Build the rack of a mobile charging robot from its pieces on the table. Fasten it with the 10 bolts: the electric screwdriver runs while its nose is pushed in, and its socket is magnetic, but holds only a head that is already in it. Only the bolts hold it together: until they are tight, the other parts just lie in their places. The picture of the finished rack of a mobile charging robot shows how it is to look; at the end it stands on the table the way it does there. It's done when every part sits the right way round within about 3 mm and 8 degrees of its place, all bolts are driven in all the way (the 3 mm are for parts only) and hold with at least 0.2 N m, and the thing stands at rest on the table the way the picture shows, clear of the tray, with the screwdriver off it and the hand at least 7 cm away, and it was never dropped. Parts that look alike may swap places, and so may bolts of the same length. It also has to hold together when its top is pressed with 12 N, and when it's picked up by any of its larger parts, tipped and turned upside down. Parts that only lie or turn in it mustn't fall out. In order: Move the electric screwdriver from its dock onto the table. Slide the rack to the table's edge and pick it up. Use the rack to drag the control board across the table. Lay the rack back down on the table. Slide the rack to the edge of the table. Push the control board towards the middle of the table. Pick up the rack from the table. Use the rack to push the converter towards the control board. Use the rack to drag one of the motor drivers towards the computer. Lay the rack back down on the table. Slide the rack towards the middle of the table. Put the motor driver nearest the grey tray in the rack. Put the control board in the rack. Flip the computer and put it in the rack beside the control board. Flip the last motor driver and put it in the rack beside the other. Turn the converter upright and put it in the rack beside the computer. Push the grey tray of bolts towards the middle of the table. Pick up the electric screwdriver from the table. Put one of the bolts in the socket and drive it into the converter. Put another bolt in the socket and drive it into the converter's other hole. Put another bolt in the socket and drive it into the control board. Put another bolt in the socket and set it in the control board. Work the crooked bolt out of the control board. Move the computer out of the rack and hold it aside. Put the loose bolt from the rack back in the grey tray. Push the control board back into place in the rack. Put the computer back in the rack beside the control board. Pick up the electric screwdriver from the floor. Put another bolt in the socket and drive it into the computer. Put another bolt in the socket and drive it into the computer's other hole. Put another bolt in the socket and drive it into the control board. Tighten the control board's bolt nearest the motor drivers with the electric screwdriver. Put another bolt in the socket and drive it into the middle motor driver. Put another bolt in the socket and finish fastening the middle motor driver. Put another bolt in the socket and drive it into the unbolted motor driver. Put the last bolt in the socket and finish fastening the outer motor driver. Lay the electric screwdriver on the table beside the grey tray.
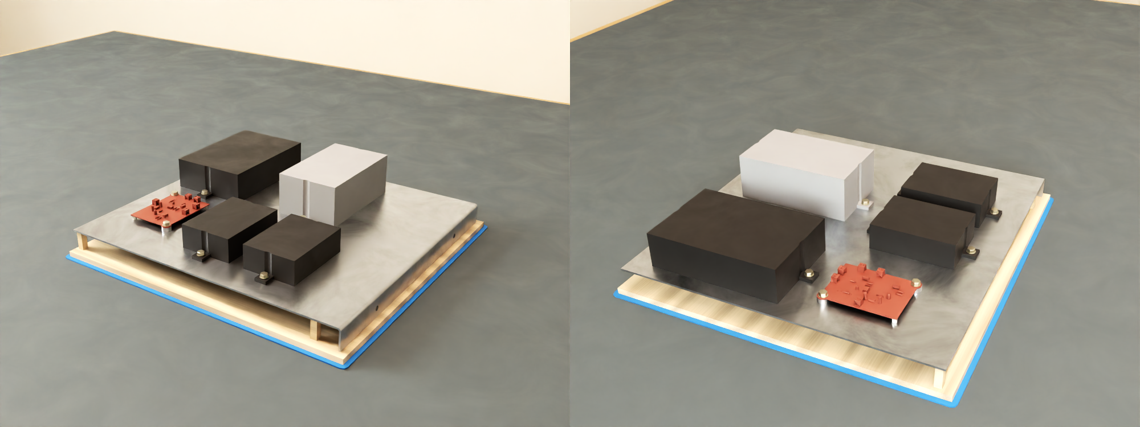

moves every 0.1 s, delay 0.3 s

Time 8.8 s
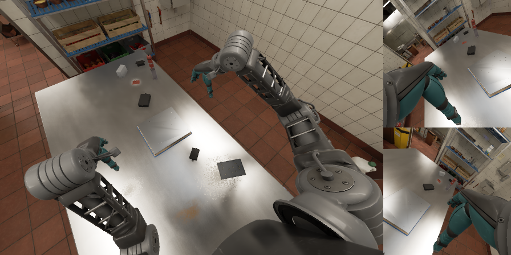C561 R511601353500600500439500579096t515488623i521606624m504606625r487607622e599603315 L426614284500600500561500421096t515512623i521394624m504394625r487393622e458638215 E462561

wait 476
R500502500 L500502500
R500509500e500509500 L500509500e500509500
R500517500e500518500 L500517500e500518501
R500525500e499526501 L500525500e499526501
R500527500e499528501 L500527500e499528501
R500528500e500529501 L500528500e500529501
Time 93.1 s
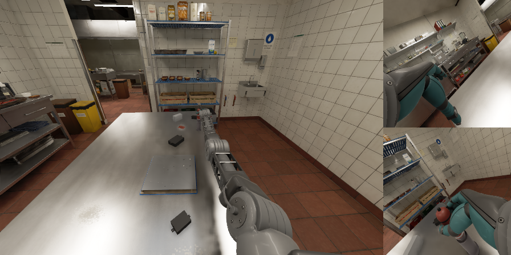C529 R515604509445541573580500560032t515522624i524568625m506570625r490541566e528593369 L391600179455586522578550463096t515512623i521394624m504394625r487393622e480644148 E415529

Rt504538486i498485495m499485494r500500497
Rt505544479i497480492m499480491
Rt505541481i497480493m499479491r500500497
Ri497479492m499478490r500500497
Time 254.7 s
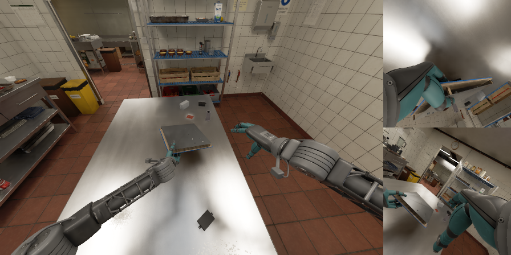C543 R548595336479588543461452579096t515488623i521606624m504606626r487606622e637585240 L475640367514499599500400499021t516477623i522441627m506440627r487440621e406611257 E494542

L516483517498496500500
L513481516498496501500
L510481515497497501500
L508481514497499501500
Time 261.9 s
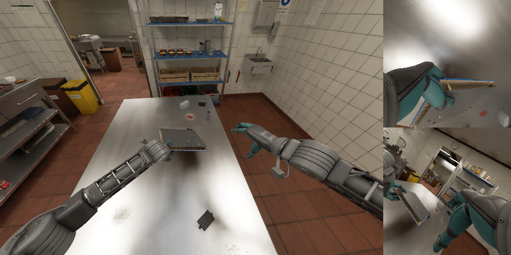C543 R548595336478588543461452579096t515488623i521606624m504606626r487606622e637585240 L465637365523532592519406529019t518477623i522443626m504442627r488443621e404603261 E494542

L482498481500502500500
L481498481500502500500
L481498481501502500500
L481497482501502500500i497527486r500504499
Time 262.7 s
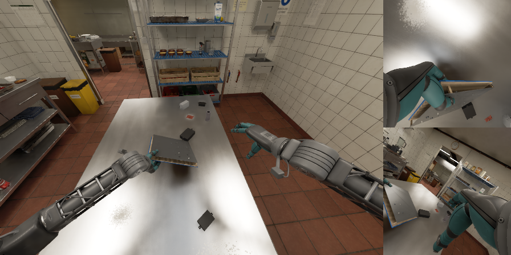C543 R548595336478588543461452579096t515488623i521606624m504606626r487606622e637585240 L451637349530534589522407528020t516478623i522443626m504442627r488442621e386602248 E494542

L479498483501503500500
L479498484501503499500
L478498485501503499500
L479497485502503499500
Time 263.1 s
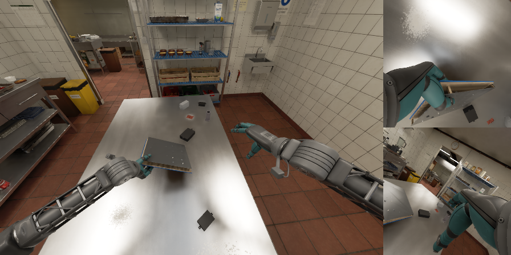C543 R548595336478588543461452579096t515488623i521606624m504606626r487606622e637585240 L443637342533534588523407527020t515478623i522444626m504442627r488442621e378600239 E494542

L478498485501503500500
L477498485501503499500
L478498486501503499500
L479498487501503499500
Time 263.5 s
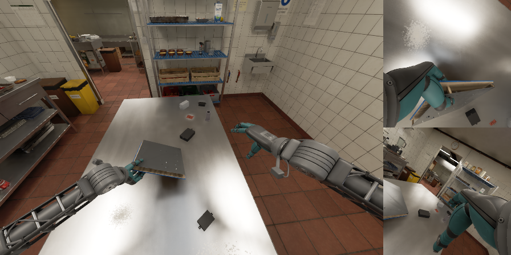C543 R548595336478588543461452579096t515488623i521606624m504606626r487607622e637585240 L435637336536534587524407526020t515478623i521443626m504442627r487442621e371597230 E494542

L485498491501503499500
L492498496
hold
Lt504464486
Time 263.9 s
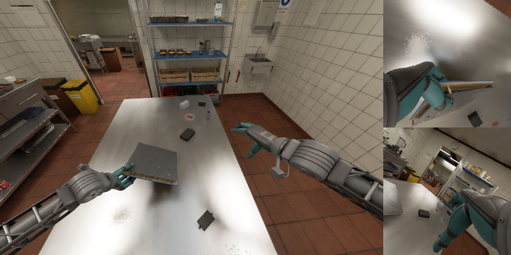C543 R548595336478588543461452579096t515488623i521606624m504606626r487606622e637585240 L426637330540534585526407525020t515478623i521443626m504442627r487442621e366593222 E494542

Lr501505498
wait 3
L499498501502500499500
L500497502504500497500
L501497502506500495500
L501497502507500495500
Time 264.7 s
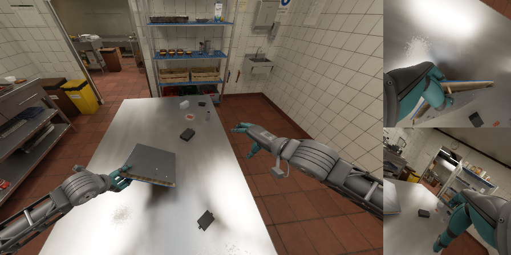C543 R548595336479588543461452579096t515488623i521606624m504606626r487606622e637585240 L424637329541534585526407525020t515478623i521443626m504442627r488442621e365592220 E494542

L501496503507500494500
L501493504507500494500m500517491
L501488504507500493500
L501483503506500494500r500505498
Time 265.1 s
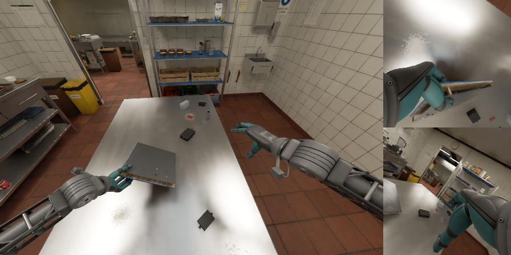C543 R548595336479588543461452579096t515488623i521606624m504606626r487606622e637585240 L425637329542528586523405520020t514478623i521443626m505441627r488441621e364592218 E494542

L500478501m503517492
L499476499
L496480497505500496500
L494489495507500494500t506464486
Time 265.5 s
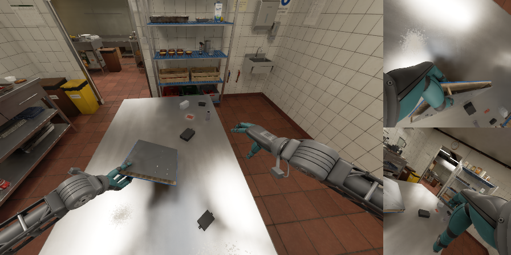C543 R548595336479588543461452579096t515488623i521606624m504606626r487606622e637585240 L425632330544522587518403516021t513478623i521443626m502441627r487441621e363591217 E494542

L493499492508500492500i498526487
L491506490508500492500
L491508489509500493500t507464486
L490509489509500493500
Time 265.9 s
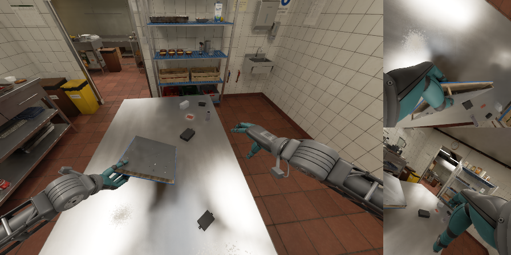C543 R548595336478588543461452579096t515488623i521606624m504606626r487606622e637585240 L424626328544518588515402513021t513478623i521443626m505441627r487440621e362588214 E494542

L490510489509500493500
L490510489509501493500
L490509489509501493500
L490509490509500492500t507464486
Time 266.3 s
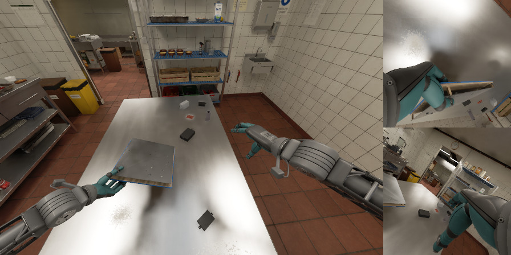C543 R548595336478588543461452579096t515488623i521606624m504606626r487606622e637585240 L420631323545509589509401506021t514478623i522443626m505441627r487440621e360585206 E494542

L489510490509500492500
L489510491509500492500
L489509491509500492500
L490509491509500492500t507464486
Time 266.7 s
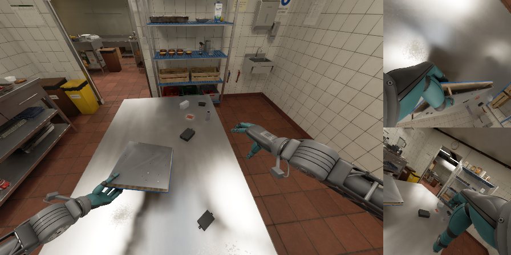C543 R548595336478588543461452579096t515488623i521606624m504606626r487606622e637585240 L416636318545500589503400498021t514478623i522443626m505441627r487440621e359582199 E494542

L491506493508500493500
L492503498507500494500
L494499503506500495500
L496499507506500495500t508464486
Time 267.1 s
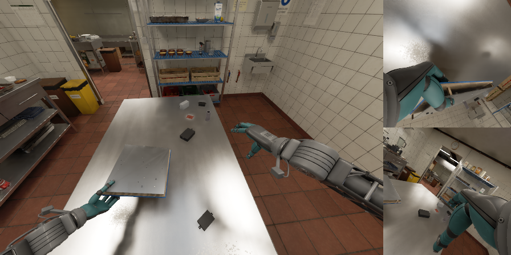C543 R548595336478588543461452579096t515488623i521606624m504606626r487606622e637585240 L412641312545490589497401490021t514478623i522443626m505441627r487440621e358580195 E494542

L498500507506500495500
L499500506506500495500
L500500504506500495500
L499501503507500495500
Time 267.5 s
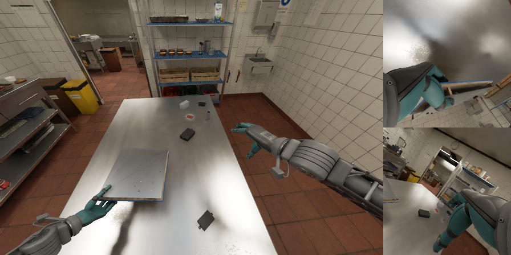C543 R548595336478588543461452579096t515488623i521606624m504606626r487606622e637585240 L410643309545487589494401488021t515478623i522443626m505441627r487440621e358579192 E494542

L497501501507500495500r501505498
L496502499507500495500
L494502497507500494500e505518486
L494503496507500494500e508525480
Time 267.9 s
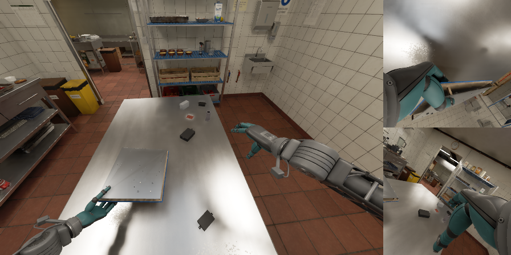C543 R548595336479588543461452579096t515488623i521606624m504606626r487606622e637585240 L409644309544483588492402485021t515478623i522443626m505441627r488440621e359584189 E494542

L492503495508500493500r500504499e512531475
L494503496507500494500e511528478
L498499499e507518487
Lt508464486e505514492
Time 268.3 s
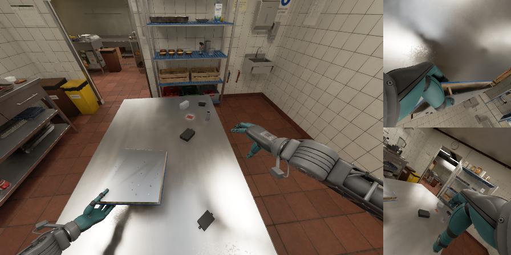C543 R548595336478588543461452579096t515488623i521606624m504606626r487607622e637585240 L407647307544478587489402481021t515478623i522443626m505440627r488440621e360589185 E494542

Lr500505498e504512493
Le505512493
Le505512492
Lr500504499e505512492
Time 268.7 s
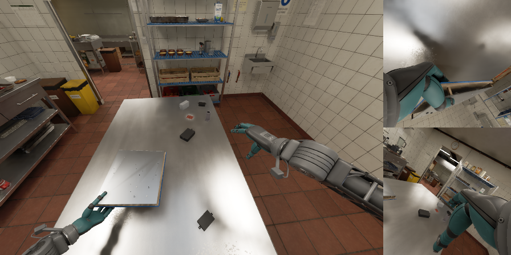C543 R548595336479588543461452579096t515488623i521606624m504606626r487606622e637585240 L405648305543476587488403479021t515478623i522443626m505440627r488440621e362593181 E494542

Le504512493
Le504512493
Le505512492
Le505512492
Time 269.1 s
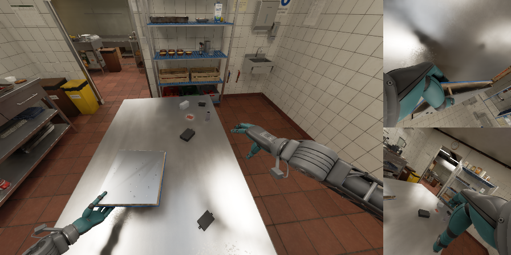C543 R548596336479588543461452579096t515488623i521606624m504606626r487606622e637585240 L405648305543476587488403479021t515478623i522443626m505440627r488439621e362594181 E494542

Lt509464485e505512492
Le504512493
Le504512493
Le505512492
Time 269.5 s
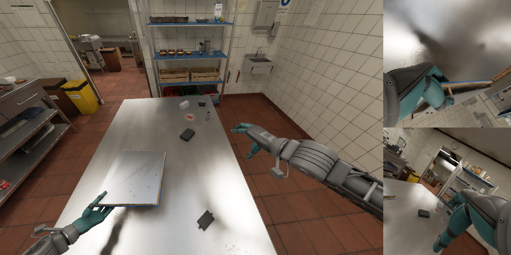C543 R548596336479588543461452579096t515488623i521606624m504606626r487606622e637585240 L405648305543476587488403479021t515478623i522443626m505440627r488439621e362593181 E494542

hold
hold
hold
hold
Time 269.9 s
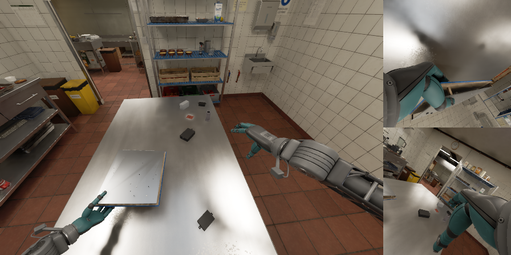C543 R548595336479588543461452579096t515488623i521606624m504606626r487606622e637585240 L405648305543476587488403479021t515478623i522443626m505440627r488440621e362593182 E494542

hold
hold
hold
hold
hold
hold
hold
hold
hold
hold
hold
hold
hold
hold
hold
hold
hold
Lt509463485
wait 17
Lr501504499
hold
hold
hold
hold
hold
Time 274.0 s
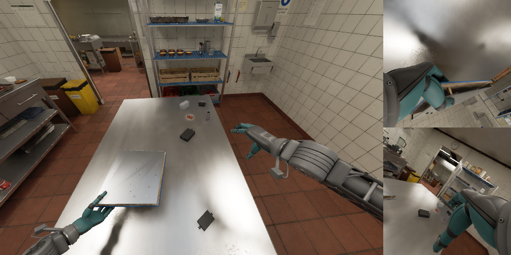C543 R548596336479588543461452579096t515488623i521606624m504606626r487606622e637585240 L405648305543476587488403479021t516477623i522443626m505440627r488439621e362594181 E494542

hold
hold
hold
hold
hold
hold
hold
hold
hold
hold
hold
hold
hold
hold
Li497526488
hold
Lt509463484
Li497527487r500504499
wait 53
Lr500503500
hold
Lr500504499
Lr500505499
hold
hold
hold
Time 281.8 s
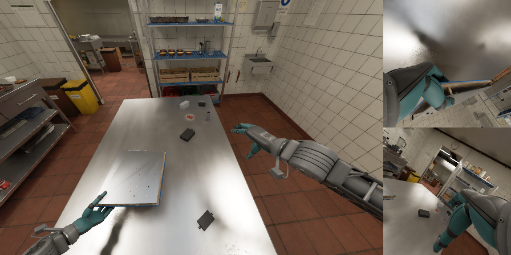C543 R548596336479588543461452579096t515488623i521606624m504606626r487606622e637585240 L405648305543476587488403479021t516477623i522442626m505440627r488440622e362594181 E494542

Lt508463484
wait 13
Lr501505499
hold
Lt507463485m500517493
hold
hold
Lr500506498
L504499508504498496500
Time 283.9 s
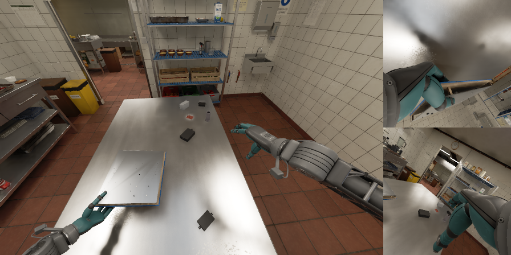C543 R548596336479588543461452579096t515488623i521606624m504606626r487606622e637585240 L405648305543476587488403479021t516477623i522442626m505440627r488440622e362594181 E494542

L509502515503496496500
L514504522503494496500
L516504525503493496500
L517503526503493496500
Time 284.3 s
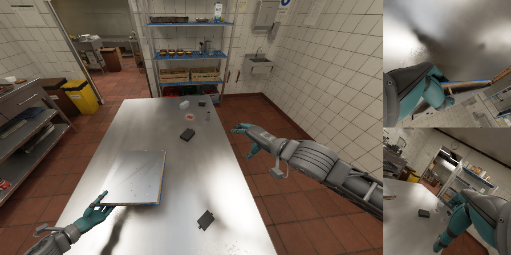C543 R548596336479588543461452579096t515488623i521606624m504606626r487606622e637585240 L406649307542476588487403479021t516477623i522442626m505440627r488440622e362594182 E494542

L517503527503493496500
L517502528504493495500
L517502529504494495500
L517502528504494496500
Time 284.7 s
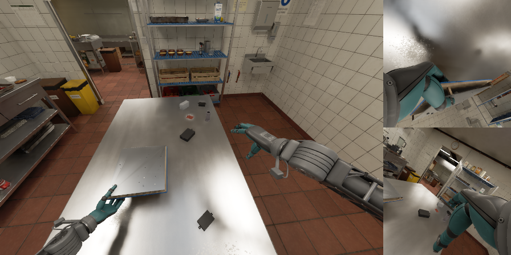C543 R548596336479588543461452579096t515488623i521606624m504606626r487606622e637585240 L412653315533477592489403480021t516477623i522442626m505440627r488440622e364603188 E494542

L517502527504493496500
L517502527504493496500
L517503527503493496500
L517503527503493496500
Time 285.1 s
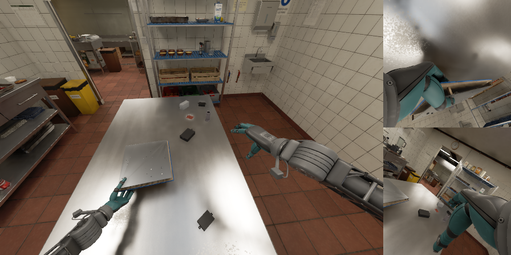C543 R548596336479588543461452579096t515488623i521606624m504606626r487607622e637585240 L418656325523477595489403479021t516477623i522442626m505440627r488440622e369613197 E494542

L516503526504493497500
L514502523504494497500
L512501519504495497500
L507499513
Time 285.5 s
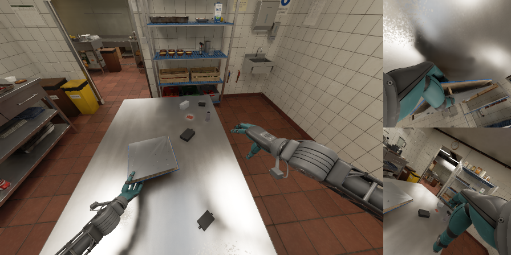C543 R548596336479588543461452579096t515488623i521606624m504606626r487606622e637585240 L424659336513479597489403480021t516477623i522442626m505440627r488440622e378624205 E494542

hold
hold
L500496502
hold
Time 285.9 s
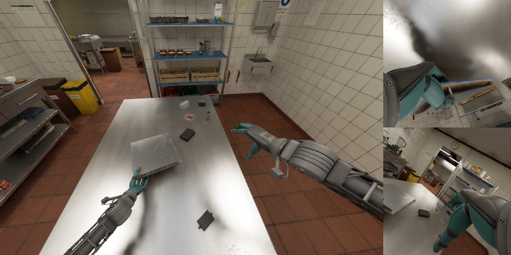C543 R548596336479588543461452579096t515488623i521606624m504606626r487607622e636585240 L428661342507479598489403480021t516477623i522442626m505440627r488440622e386631211 E494542

L501496503506500499500
hold
L499496502 B500501499
B500507490
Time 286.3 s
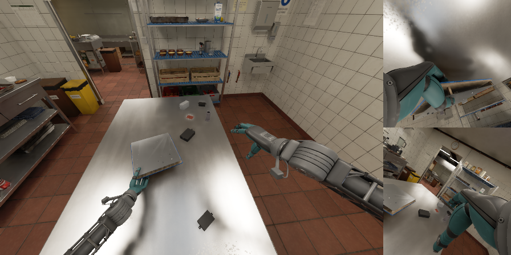C543 R548596336479588543461452579096t515488623i521606624m504606626r487606622e637585240 L429661342507479598489403480021t516477623i522442626m505440627r488440622e386631211 E494542

B500520473
B500534454
B499544442
B497548437
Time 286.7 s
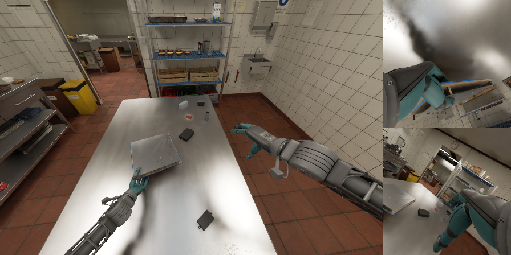C543 R549596335479588543462452579096t515488623i521606624m504606626r487607622e636585240 L429661342508479597489403479021t516477623i522442626m505440627r488440622e386631211 E494542

L499496502505500499500 B494545440
B494536450
L502497502505500500500 B495524467
B498510486
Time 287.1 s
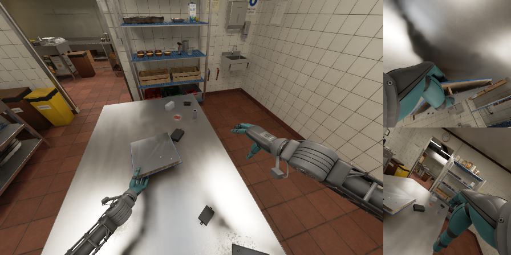C543 R552599332479588543463452580096t515488623i521606624m504606626r487606622e640588238 L432663341509478597489403479021t516477623i522442626m505440627r488440622e390634210 E494542

hold
L502496504505500498500
Lr500507498
hold
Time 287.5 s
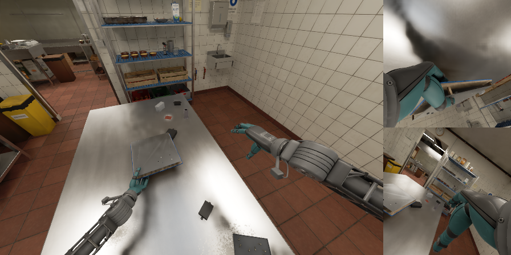C542 R552598336478588543461452579096t515488623i521606624m504606626r487606622e641587240 L432663341507479597491403479021t516477623i522442626m505440627r488440622e391634211 E494542

L498496502505500498500
hold
hold
hold
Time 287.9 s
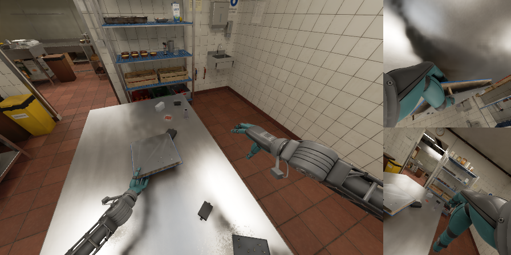C542 R552598336478588543461452579096t515488623i521606624m504606626r487606622e641587240 L433663341507479597491403479021t516477623i522442626m505440627r487440622e391634211 E494542

hold
L499498502
Lr501508497
L500497502
hold
Lr501507498
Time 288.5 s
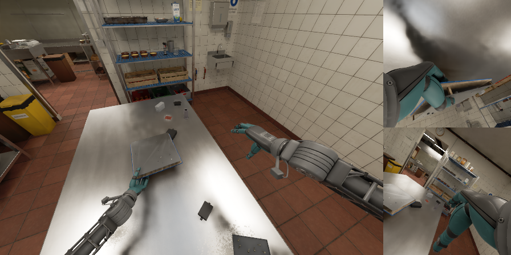C542 R552598336478588543461452579096t515488623i521606624m504606626r487606622e641587240 L432663341507479597491403479021t516477623i522442626m505440627r487440622e391634211 E494542

Lt506463484
hold
hold
Lr500508497
Lt506464485
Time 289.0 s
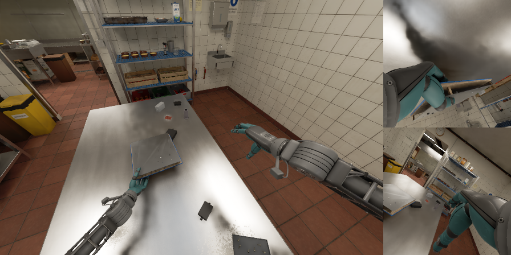C542 R552598336478588543461452579096t515488623i521606624m504606626r487606622e641587240 L432663341507479597491403479021t516477623i522442626m505440627r488440622e391634211 E494542

hold
hold
hold
hold
hold
hold
hold
hold
hold
Lr501508497
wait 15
E511500
E528499
E542498
Lt505464485 E539498
hold
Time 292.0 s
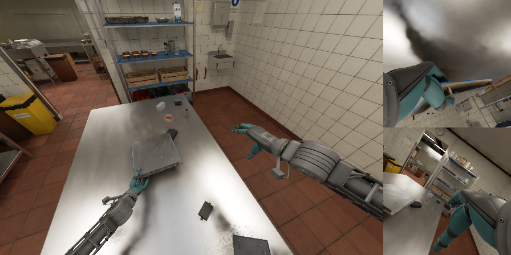C542 R553598335479588543462452579096t515488623i521606624m504606626r487606622e641587239 L433663342508479597491403479021t516477623i522442626m505440627r488440622e390634212 E495542

hold
hold
hold
hold
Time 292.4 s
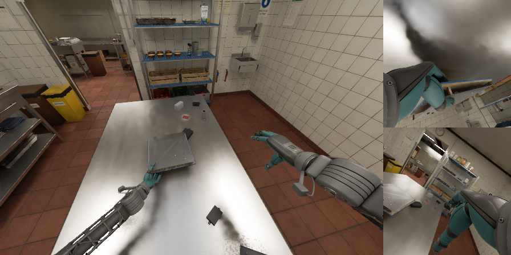C542 R564598324486588546475452584096t515488623i521606624m504606626r487606622e636587214 L447663349523479595488403481021t516477623i522442626m505440627r488440622e384633227 E503542

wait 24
Lr501509496
hold
hold
Lr501508497
hold
hold
Lr500507497
L502492506504501498500
L504485510504502499500
L506478517503503500500t506464485
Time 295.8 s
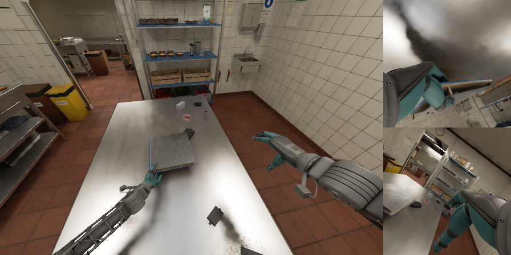C542 R566598323487588546476452585096t515488623i521606624m504606626r487606622e636587212 L449663350524479595487403481021t516477623i522442626m505440627r489440622e384633229 E504542

L508475521501502501500
L509475522499501501500
L511476522498501501500
L512476522498501501500
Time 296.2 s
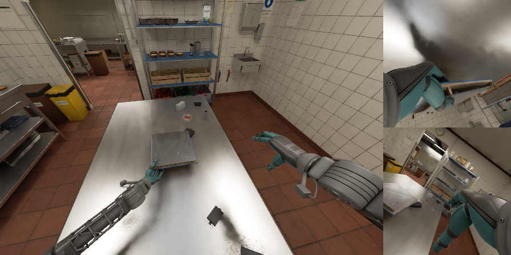C542 R566598323487588546476452585096t515488623i521606624m504606626r487606622e636587212 L451658353528481594489402484021t516477623i522442626m505440627r488439621e383630233 E504542

L513476522499500501500e512491526
L513476521499499501500e516493524
L514476520498498501500e519495524
L516476519498498500500e521495523
